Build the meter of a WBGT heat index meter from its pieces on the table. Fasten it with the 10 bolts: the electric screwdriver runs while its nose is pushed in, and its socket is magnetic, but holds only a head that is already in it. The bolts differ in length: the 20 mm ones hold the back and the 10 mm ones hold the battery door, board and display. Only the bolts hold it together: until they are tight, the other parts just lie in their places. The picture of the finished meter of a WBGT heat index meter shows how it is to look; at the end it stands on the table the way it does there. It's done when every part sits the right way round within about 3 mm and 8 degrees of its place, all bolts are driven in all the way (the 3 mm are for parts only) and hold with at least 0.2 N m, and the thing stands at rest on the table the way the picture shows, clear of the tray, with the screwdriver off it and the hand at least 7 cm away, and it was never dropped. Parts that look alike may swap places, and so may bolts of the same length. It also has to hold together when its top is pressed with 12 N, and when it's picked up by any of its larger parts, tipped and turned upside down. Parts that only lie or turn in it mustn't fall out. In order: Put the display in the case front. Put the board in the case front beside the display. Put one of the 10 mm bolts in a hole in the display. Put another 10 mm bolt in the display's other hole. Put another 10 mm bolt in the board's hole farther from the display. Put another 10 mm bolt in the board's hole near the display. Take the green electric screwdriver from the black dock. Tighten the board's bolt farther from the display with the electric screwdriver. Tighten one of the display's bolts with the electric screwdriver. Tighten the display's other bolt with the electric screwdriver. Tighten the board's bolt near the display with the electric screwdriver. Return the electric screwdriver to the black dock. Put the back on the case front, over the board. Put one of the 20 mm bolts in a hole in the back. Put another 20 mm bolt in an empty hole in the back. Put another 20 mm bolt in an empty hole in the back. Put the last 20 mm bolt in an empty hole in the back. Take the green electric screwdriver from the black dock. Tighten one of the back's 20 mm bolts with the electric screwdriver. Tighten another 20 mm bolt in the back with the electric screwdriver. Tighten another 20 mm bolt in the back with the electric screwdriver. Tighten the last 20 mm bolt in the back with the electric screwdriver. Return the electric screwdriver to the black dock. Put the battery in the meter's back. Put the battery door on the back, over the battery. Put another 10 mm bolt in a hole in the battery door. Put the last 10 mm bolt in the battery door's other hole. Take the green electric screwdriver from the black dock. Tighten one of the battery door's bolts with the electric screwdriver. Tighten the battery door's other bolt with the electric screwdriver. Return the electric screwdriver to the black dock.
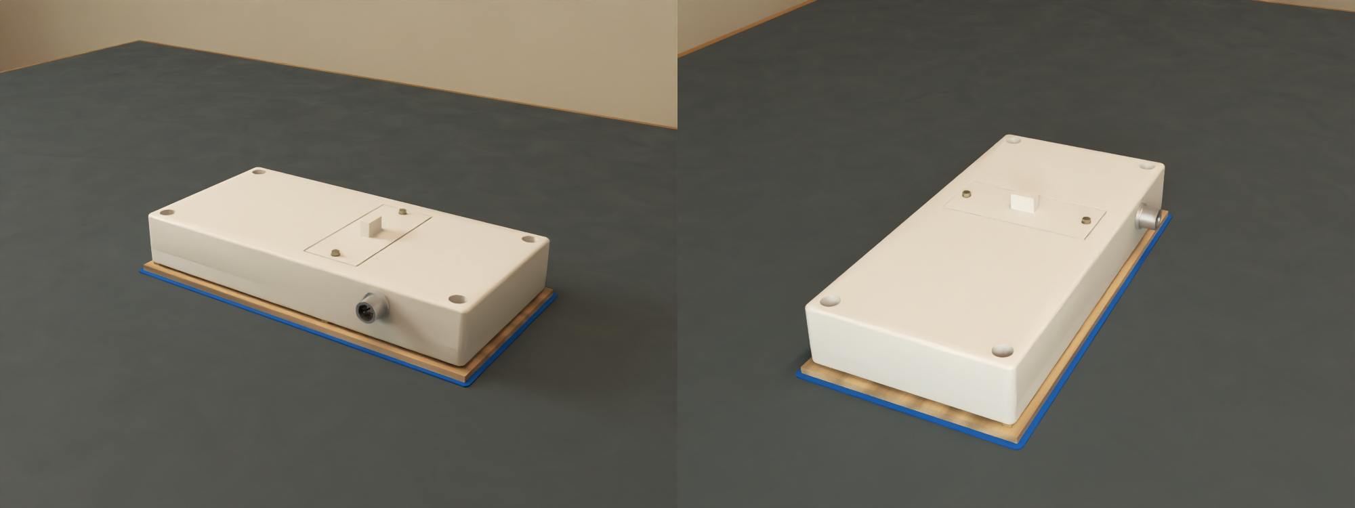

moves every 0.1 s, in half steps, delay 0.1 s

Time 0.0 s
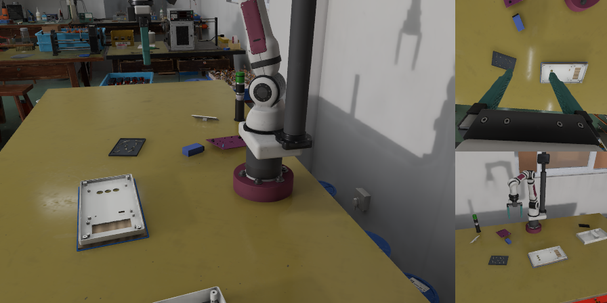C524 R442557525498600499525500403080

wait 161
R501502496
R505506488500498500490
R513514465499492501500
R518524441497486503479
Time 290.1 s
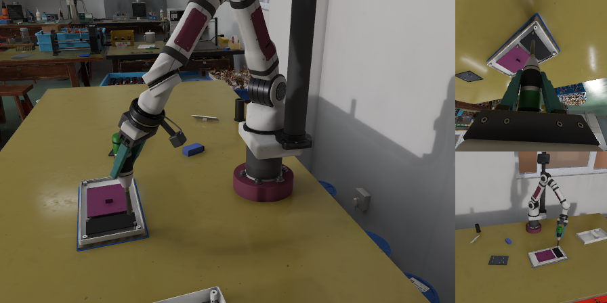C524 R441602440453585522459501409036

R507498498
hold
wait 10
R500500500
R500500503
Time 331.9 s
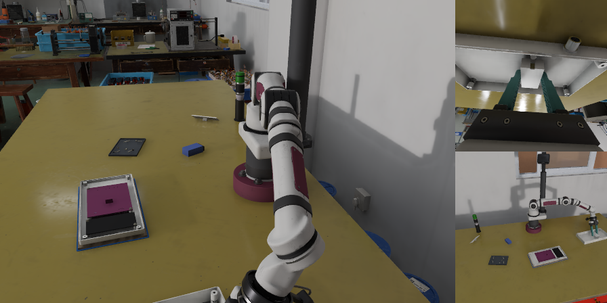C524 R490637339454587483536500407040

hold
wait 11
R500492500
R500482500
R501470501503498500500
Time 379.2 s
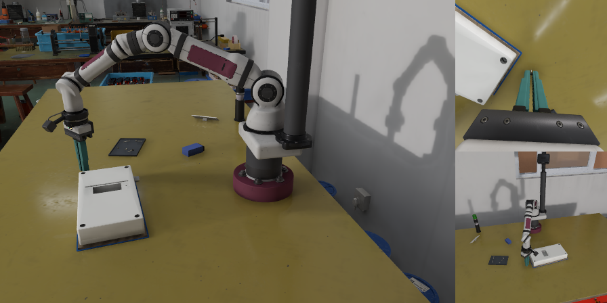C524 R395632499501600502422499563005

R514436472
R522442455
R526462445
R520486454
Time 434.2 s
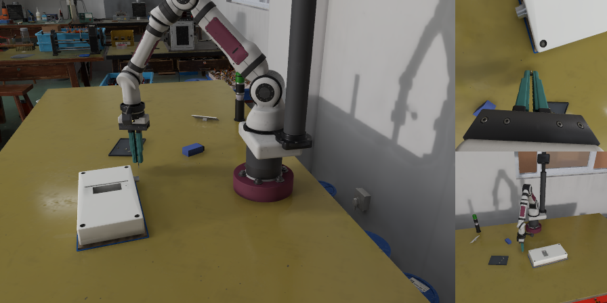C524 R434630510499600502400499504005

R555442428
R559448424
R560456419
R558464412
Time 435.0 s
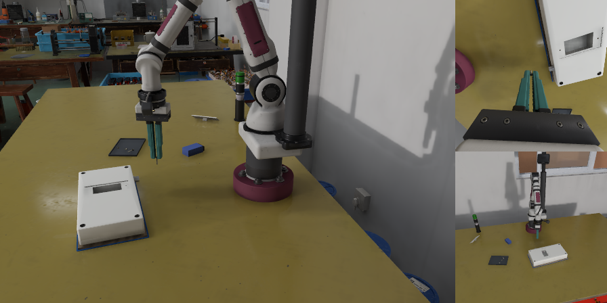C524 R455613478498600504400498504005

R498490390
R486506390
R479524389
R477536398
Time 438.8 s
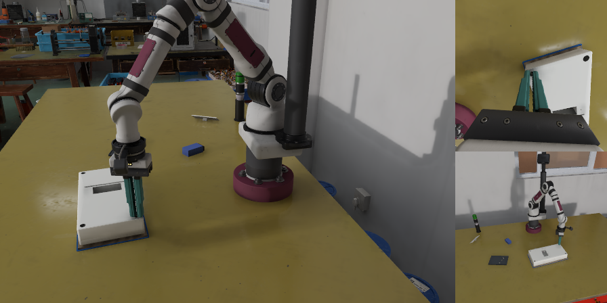C524 R450627433499600503400499504005

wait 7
R500500500500500500514
R500500500500500500507
hold
hold
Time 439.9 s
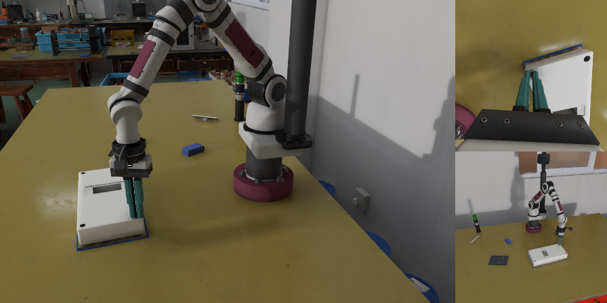C524 R450628433499600503400499504009

hold
R500494500
R500482500
R500462500
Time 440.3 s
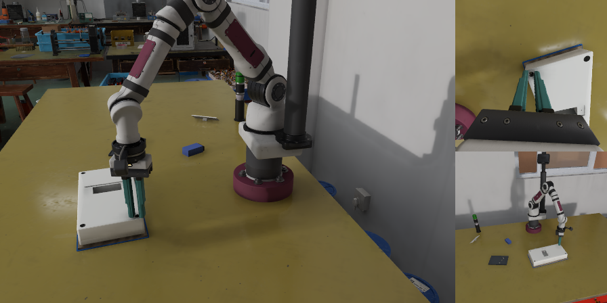C524 R450627433499600503400499504012

R501444499
R501448499
R500464500
R499484501
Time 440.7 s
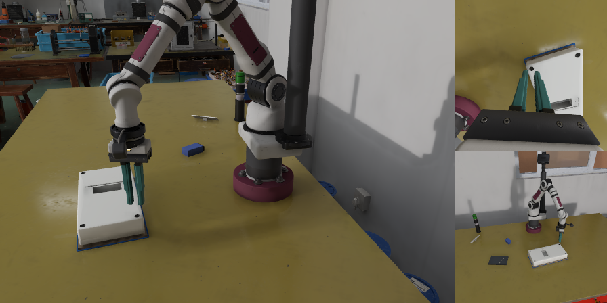C524 R450618432499600502400499504012

hold
R500500500
hold
hold
hold
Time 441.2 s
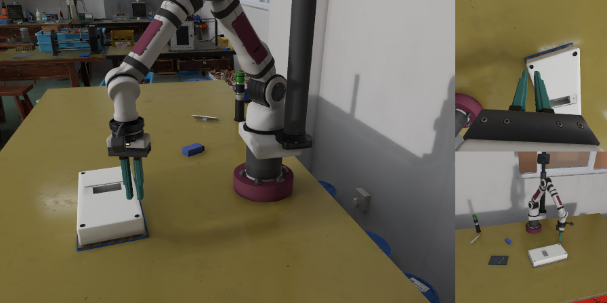C524 R450616433499600503400499504012

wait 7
R499500504500498500500
R498500514500492500500
R490500537501480501500
R480500566502464504503
R474502590502452504500
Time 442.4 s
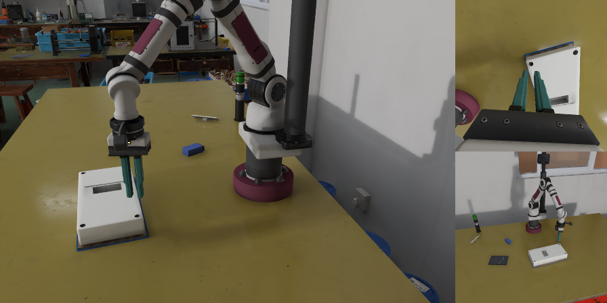C524 R449616436499600503400499498012

R471504606503444506496
R471506612506442505500
R473504613506440505500
R474504609506440505500
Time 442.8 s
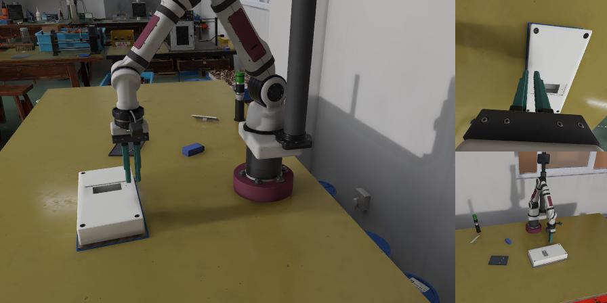C524 R443617457494600502408496461010

R474506609506440505500
R475510607506442505500
R475512607506444505500
R477514606506444505500
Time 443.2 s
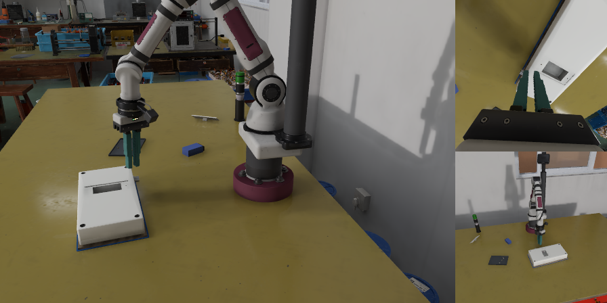C524 R437618480490599501432494427010

R475514602505446507500
R476516600505448507500
R478518599506448505500
R478520596506448505500
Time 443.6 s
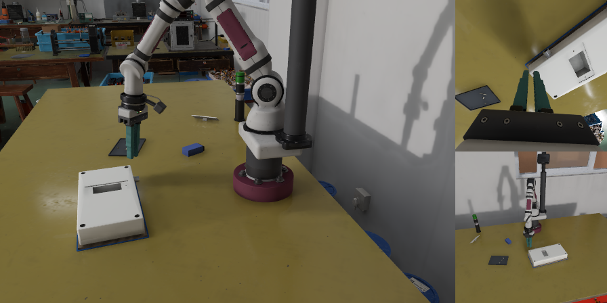C524 R431621502486599497466493406010

R478520596506448505500
R476522600506446505500
R475524602506444505500
R475528605505444507500
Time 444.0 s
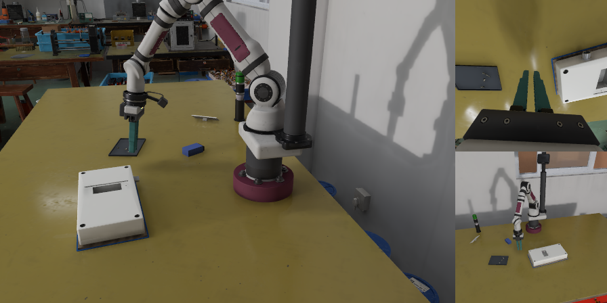C524 R426625522484599494503494400010

R476532603505444507500
R478532599505446507500
R477530593506450505500
R481524575506460505500
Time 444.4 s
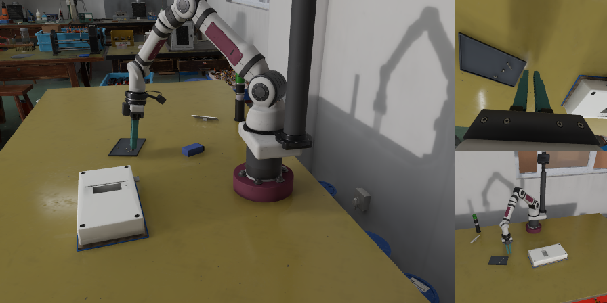C524 R420631542484598489542497409010

R487516547504476504500
R493508523503490503500
R496504510501496501500
hold
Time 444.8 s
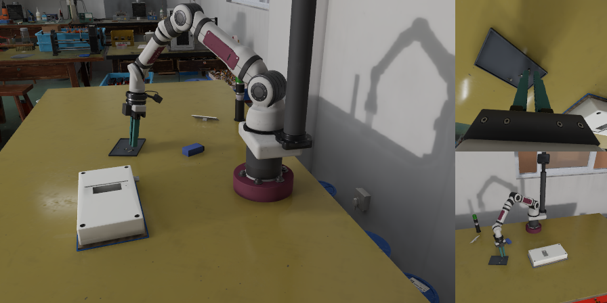C524 R417635553484598488559499419010

hold
hold
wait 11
R500500500500498500500
R500504500500492500500
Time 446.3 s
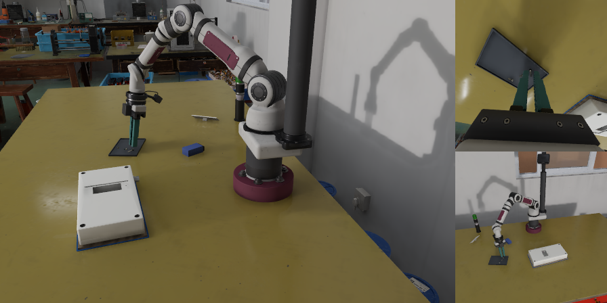C524 R417635554484598488559500420010

R499510499500484500500
R497518500500478500500
R497520500500480500500
R499518501501488501500
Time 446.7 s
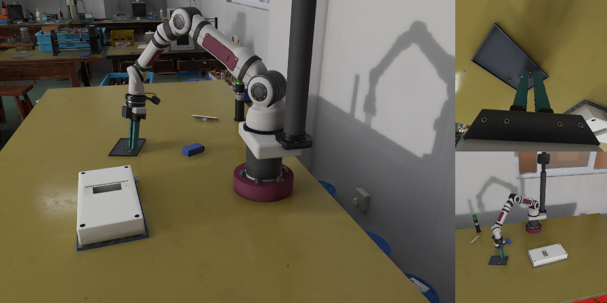C524 R416637553486598486569500427010

R500514500
hold
R500502500500500500489
hold
hold
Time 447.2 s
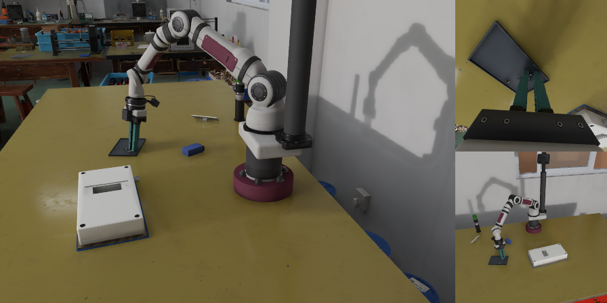C524 R416639553486598486571500430010

hold
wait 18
R500494500
R500486500
R500474497
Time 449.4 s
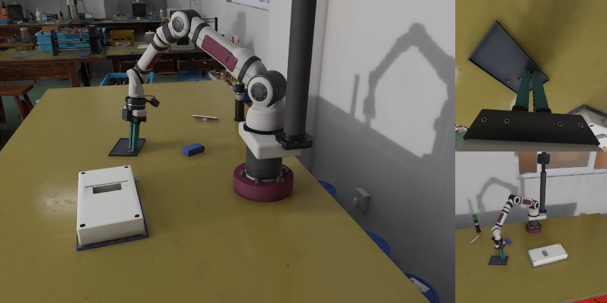C524 R416639553486598486571500430006

R502466491503498500500
R502452474507492501500
R501440457511488499500
R504426445514486499500
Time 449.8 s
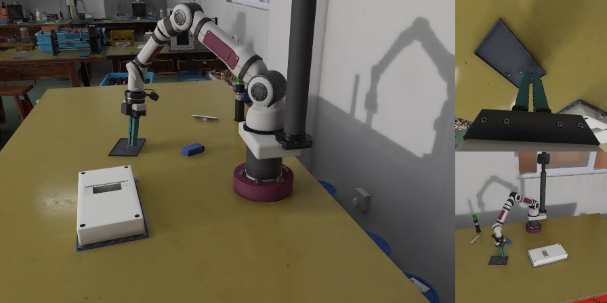C524 R416632551485598488573503431006

R508416437516484501500
R511414432518482501500
R512416427518482501500
R512418427520480499500
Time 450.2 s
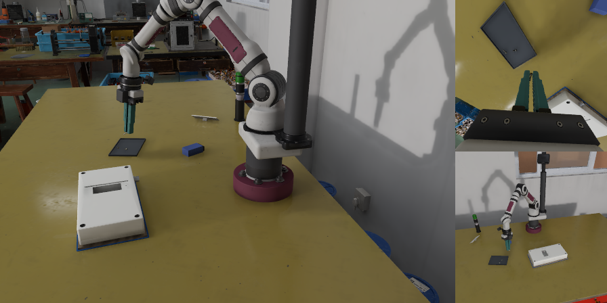C524 R417615539485599499580512441006

R512420424520480499500
R515428421521478500500
R519434420526476502500
R522450417528474502500
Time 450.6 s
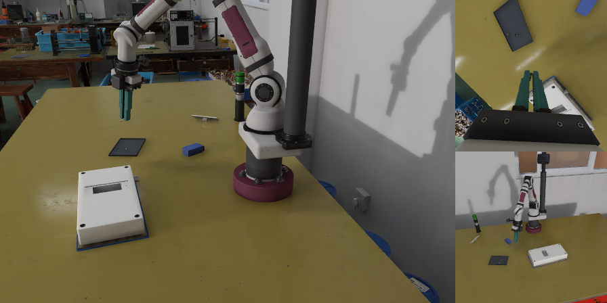C524 R420598523482598513587521455006

R524464411531470501500
R527480405534466501500
R528492404537466501500
R524498400538464502500
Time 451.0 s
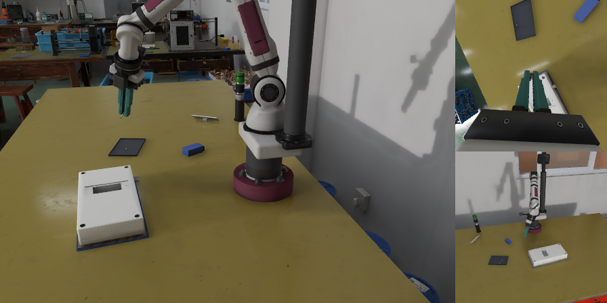C524 R424590505476592531593531481006

R518500397540460504500
R513500393543460504500
R509498392543460504500
R501496390543460504500
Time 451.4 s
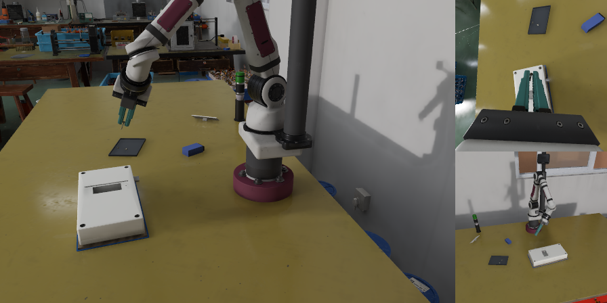C524 R428589484463579549593534516006

R496498388541460502500
R492510393538462502500
R488524397537464504500
R488542403533468503500
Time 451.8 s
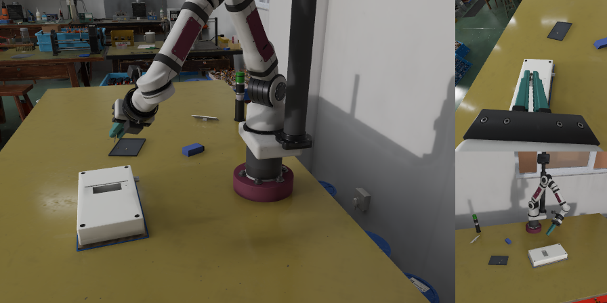C524 R428588461446562558583526549006

R493556407530470503500
R497568414524474503500
R498576417523476502500
R498582422520478502500
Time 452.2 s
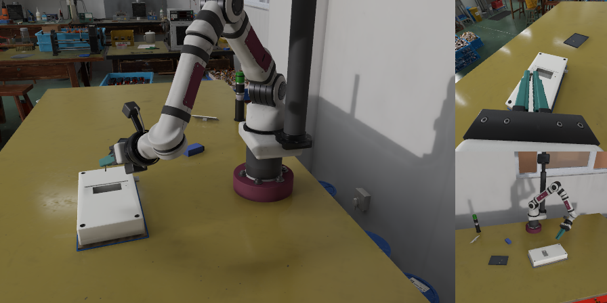C524 R426598441433547558571515569006

R501586425520478502500
R502588426520478502500
R502588429518480501500
R504582433516482501500
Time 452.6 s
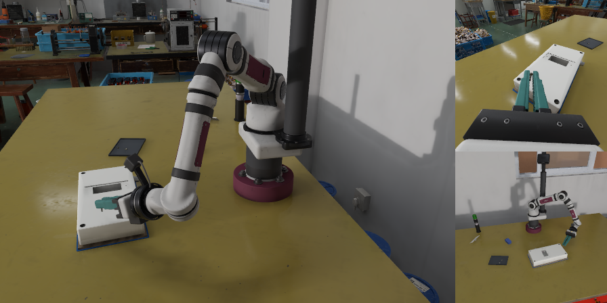C524 R426615426425537555560504580006

R507572442513484501500
R507552460510486501500
R505532477
R501514490501496499500
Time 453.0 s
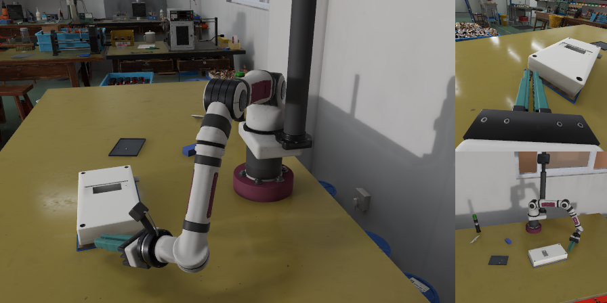C524 R428629414419530550552496586006

hold
hold
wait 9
R500502500
R500504500
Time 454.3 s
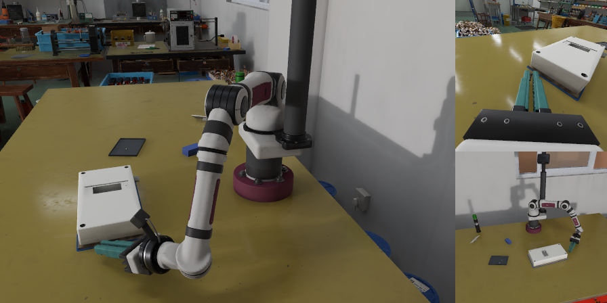C524 R428631412418531549550495586006

R500508500
R501512499
R503510500
R501506501
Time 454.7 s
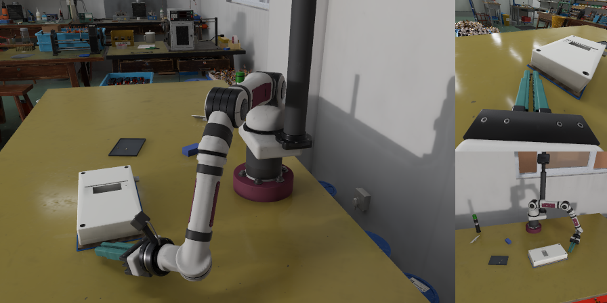C524 R428633412418530549550495586006

R500504500
hold
hold
hold
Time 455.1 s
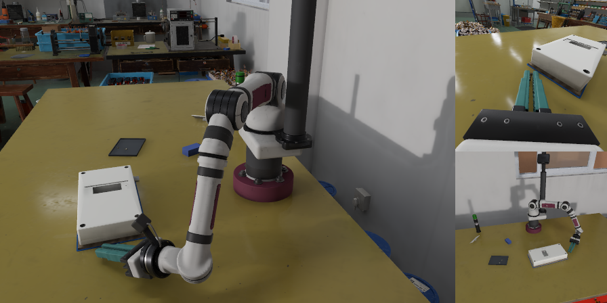C524 R428633412418530549550495586006

hold
hold
R500504500500500500516
hold
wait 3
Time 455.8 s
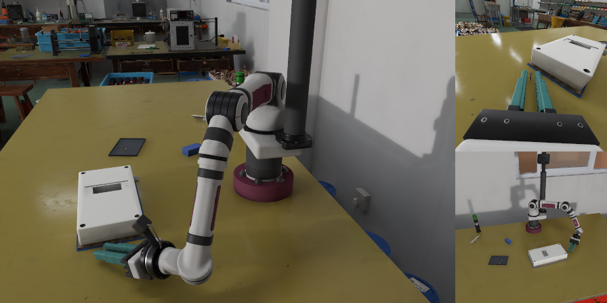C524 R428634412418529549550495586022

hold
R500500500498500496500
R503500500495500493500
R503498500491500483500
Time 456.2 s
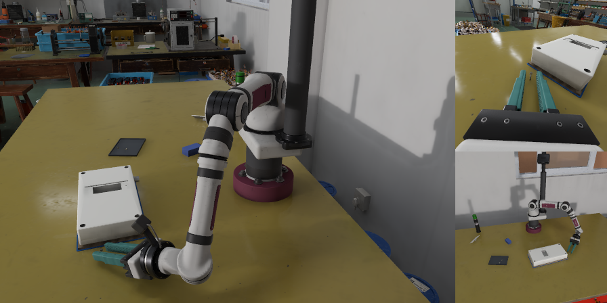C524 R428634412419531549550495586022

R503498497483500471500
R504498496477500460500
R506496497471502455500
R506494497468502449500
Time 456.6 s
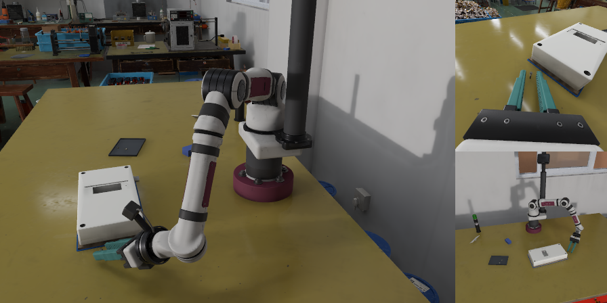C524 R429634412426550544549495587022

R503496497468502446500
R501496499469502448500
R499498501469502448500
R499498501469500448500
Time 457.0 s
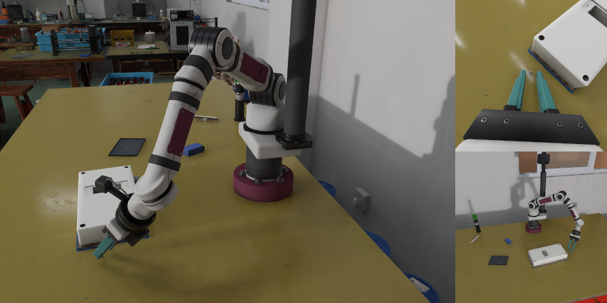C524 R430634411451581531548496587022

R494500500468500449500
R496502499469502450497
R497504500471502455496
R500502500477500463508
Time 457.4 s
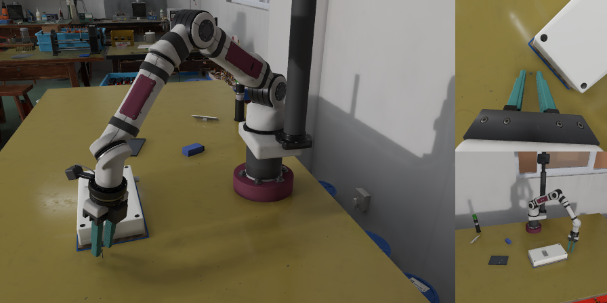C524 R430635411483598511548498588022

R500502500483500477497
R500500500492500488500
R500500500
hold
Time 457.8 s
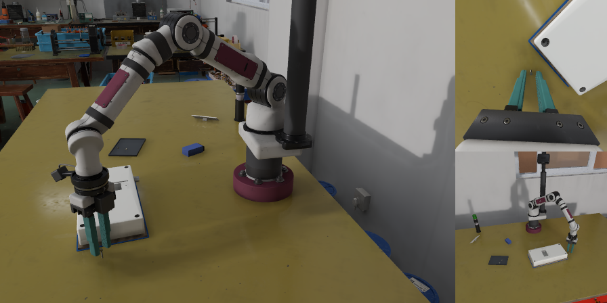C524 R431635411502600499548500588017

hold
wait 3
R500500500500500500503
hold
hold
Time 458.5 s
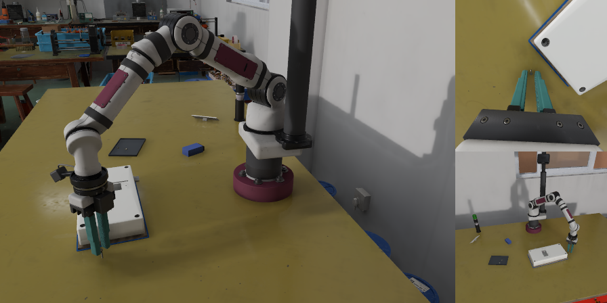C524 R431635411503600499548499588018

R500500500500500500497
hold
hold
R500500500500500500497
hold
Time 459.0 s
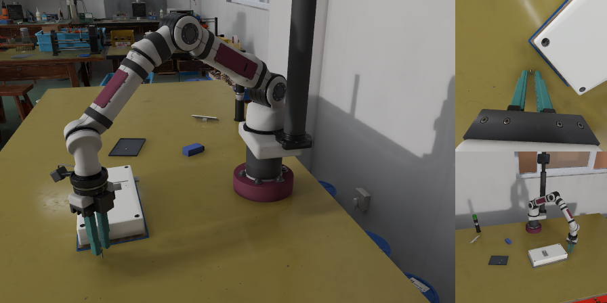C524 R431635411503600499548499588015

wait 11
R500500500500500500497
R500500500500500500496
R500500500500500500508
R500500500500500500497
hold
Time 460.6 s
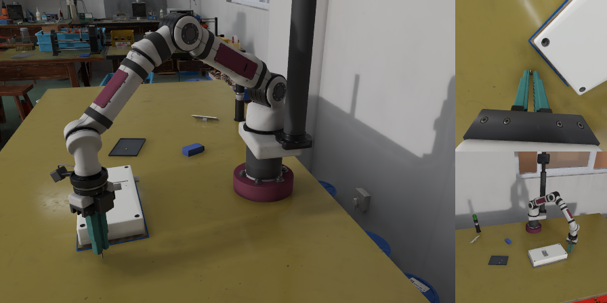C524 R431635411503600499548499588008

hold
R500500500500500500497
hold
hold
